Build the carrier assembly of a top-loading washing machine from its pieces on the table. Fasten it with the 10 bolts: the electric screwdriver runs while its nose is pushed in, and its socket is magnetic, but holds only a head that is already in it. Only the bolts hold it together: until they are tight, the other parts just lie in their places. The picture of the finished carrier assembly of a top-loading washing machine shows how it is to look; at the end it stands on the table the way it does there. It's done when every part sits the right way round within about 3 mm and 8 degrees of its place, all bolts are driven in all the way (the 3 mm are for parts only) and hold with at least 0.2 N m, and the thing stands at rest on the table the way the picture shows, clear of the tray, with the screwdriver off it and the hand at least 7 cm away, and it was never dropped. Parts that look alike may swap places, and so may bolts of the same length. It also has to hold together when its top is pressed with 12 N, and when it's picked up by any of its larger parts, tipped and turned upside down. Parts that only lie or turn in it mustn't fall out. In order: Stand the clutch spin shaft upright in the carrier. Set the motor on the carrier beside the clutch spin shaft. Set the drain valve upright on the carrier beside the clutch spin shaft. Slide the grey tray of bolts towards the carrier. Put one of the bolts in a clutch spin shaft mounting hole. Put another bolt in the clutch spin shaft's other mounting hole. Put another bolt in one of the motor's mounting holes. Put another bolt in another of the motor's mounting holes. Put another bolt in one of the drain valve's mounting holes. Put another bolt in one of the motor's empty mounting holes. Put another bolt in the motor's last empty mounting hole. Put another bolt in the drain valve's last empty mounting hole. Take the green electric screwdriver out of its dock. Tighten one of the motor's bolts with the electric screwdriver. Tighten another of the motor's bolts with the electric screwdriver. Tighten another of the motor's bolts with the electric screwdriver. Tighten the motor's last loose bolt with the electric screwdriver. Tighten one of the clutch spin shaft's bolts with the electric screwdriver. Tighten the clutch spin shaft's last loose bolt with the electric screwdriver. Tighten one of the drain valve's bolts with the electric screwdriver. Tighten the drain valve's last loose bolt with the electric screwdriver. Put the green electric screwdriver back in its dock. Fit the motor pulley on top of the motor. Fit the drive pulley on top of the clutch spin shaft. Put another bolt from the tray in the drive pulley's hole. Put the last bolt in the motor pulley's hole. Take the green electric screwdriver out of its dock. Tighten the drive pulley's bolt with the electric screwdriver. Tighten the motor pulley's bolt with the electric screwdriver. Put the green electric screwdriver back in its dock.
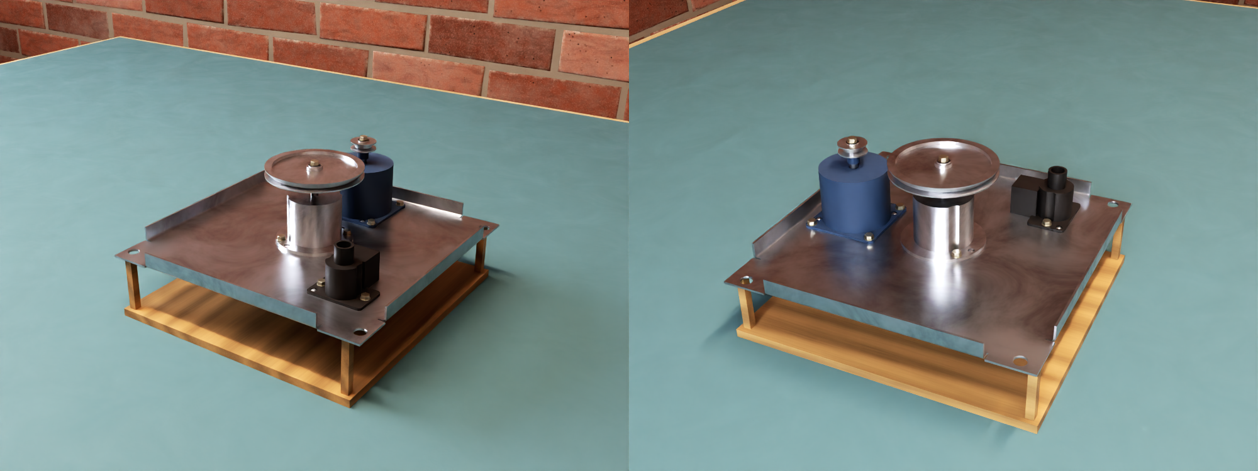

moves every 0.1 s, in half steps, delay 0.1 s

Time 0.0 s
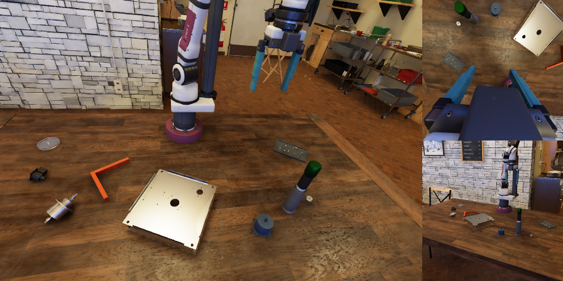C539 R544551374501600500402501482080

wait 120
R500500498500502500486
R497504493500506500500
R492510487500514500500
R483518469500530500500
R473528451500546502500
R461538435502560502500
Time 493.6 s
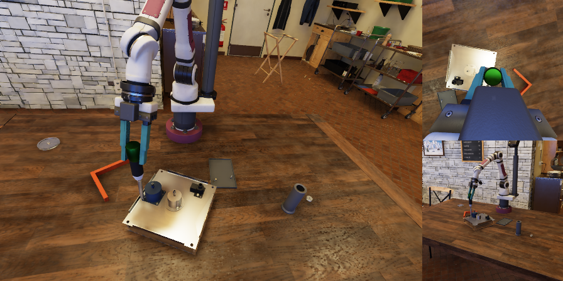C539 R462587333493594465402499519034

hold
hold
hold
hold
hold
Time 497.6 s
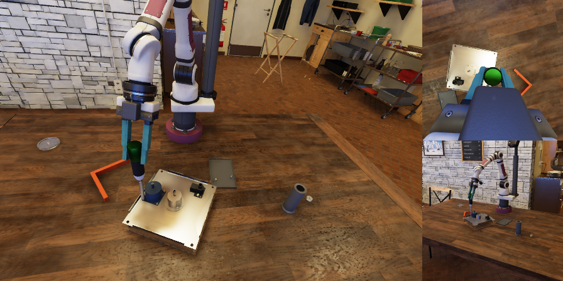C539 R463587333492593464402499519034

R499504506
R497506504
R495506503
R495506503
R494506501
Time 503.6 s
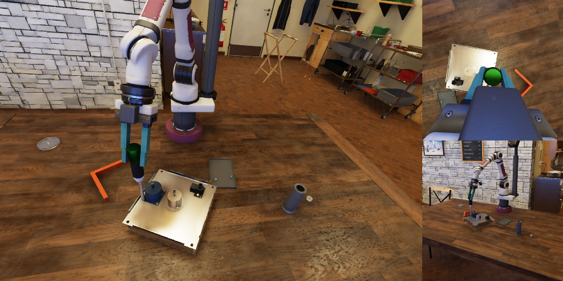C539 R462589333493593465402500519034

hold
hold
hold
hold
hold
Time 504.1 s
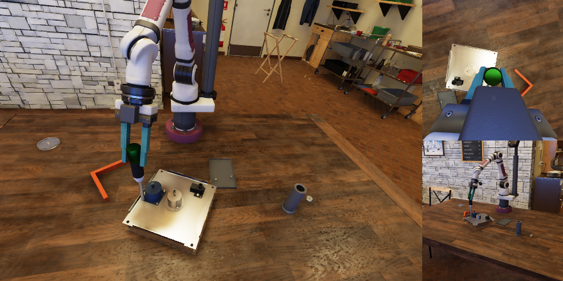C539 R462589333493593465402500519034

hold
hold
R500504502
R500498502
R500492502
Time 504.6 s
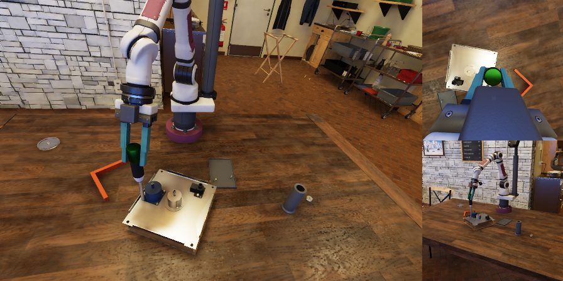C539 R462588333493593465402500519034

R500490502
R500486502
hold
hold
hold
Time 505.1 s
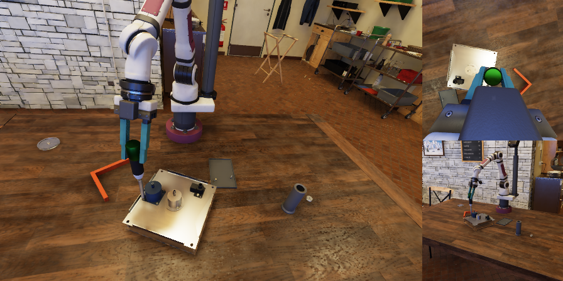C539 R462586333493594466402500519034

hold
hold
hold
hold
hold
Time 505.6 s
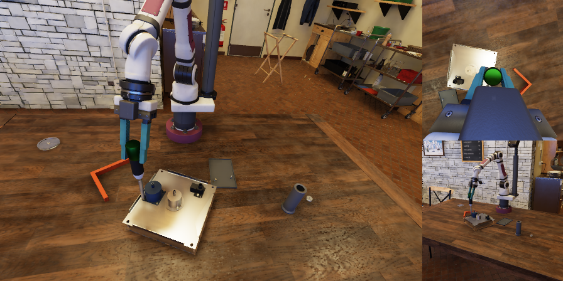C539 R462586333493594466402500519034

hold
hold
hold
hold
hold
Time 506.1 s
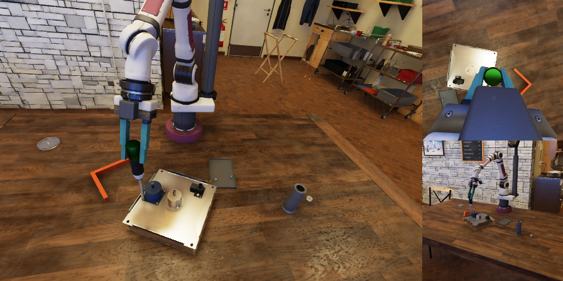C539 R462586333493594466402500519034

hold
hold
hold
hold
hold
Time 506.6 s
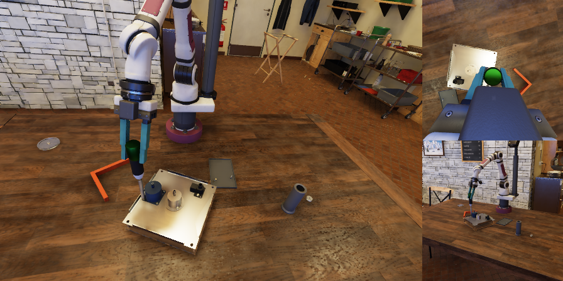C539 R462586333493594466402500519034

hold
hold
hold
hold
hold
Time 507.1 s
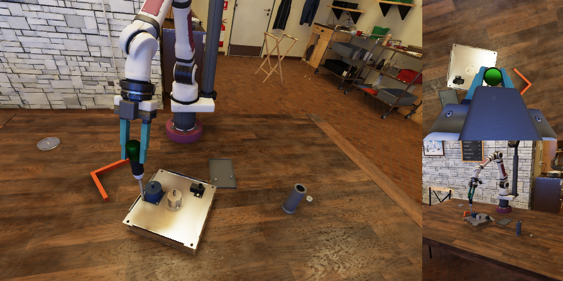C539 R462586333493594466402500519034

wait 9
R500492500
R500484500
R500464500496500501500
R502444502494500501500
R501422508488500502500
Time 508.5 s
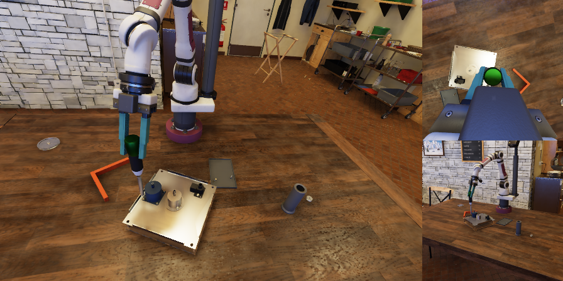C539 R462579334493593464402500519034

R502414516483500503500
R503430531485498504500
R506458539492498501500
R508504542504500499500
R506544537514500498500
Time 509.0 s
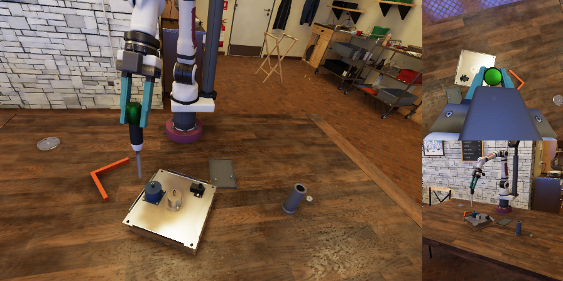C539 R463566342492589456402500518034

R506568525517498497500
R506572515515498496500
R505560505510500498500
R504542501
R502524498
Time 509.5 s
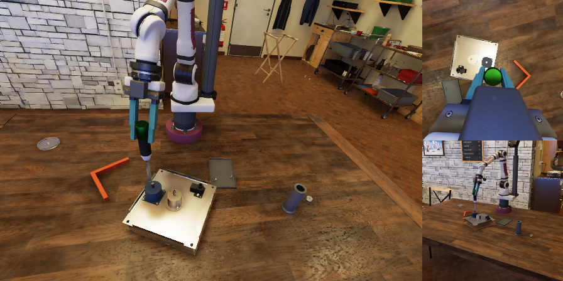C539 R465582345494594466402500518034

R502512500
R500504500
R500500500
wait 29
R500500498
R503504494
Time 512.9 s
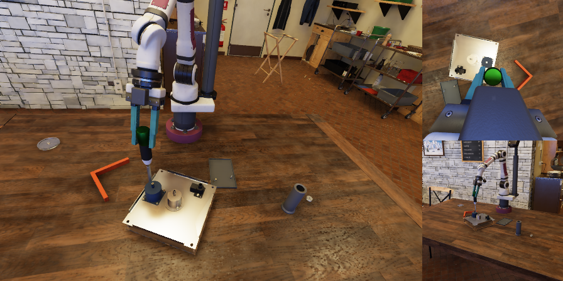C539 R465584345494594466402500518034

R505508495
R503510496
R500510498
R500508500
R500510502
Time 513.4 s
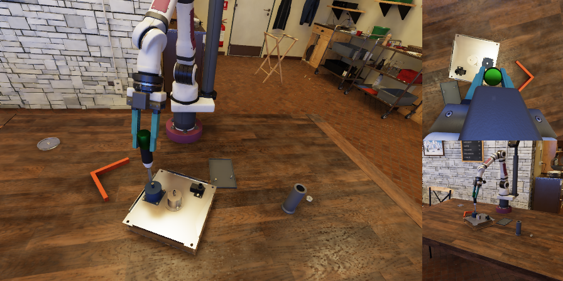C539 R465586344494594466402500517034

R497510504
R497510504
hold
R500510502
hold
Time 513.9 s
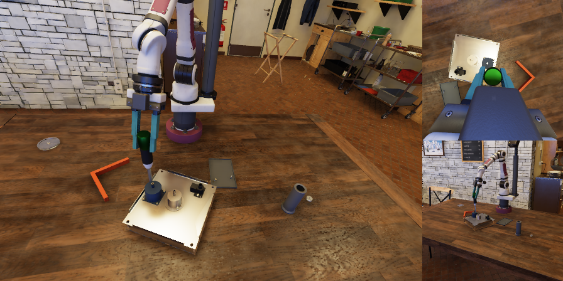C539 R465587344495594465402501518034

hold
R498510502
hold
hold
hold
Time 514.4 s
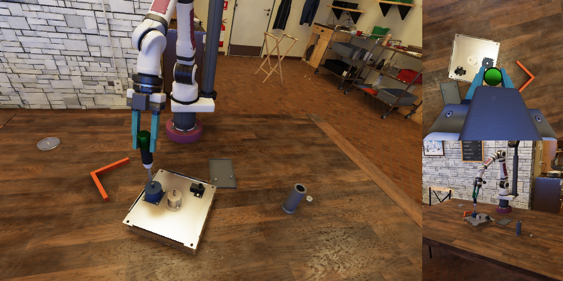C539 R465587344495594465402501518034

hold
hold
hold
hold
hold
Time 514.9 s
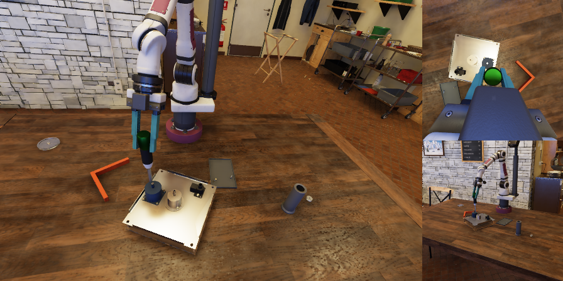C539 R465587344495594465402501518034

hold
hold
hold
hold
hold
